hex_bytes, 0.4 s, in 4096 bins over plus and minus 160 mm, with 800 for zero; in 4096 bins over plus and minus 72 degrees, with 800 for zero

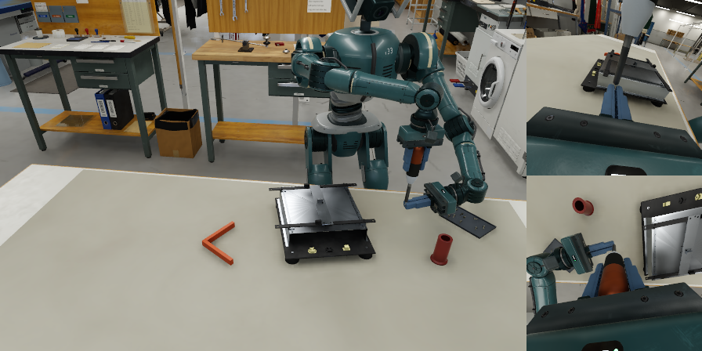R 425 562 939, 0 100 0, -99 0 -11, 34. L 437 701 940, -98 16 -11, -11 0 99, 2. Base. Camera 822, -1 53 85, 100 2 0

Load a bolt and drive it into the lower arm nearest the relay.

8017FE7FD7FC7F5B10FFF8048058047FF81D7FAFF2800800800
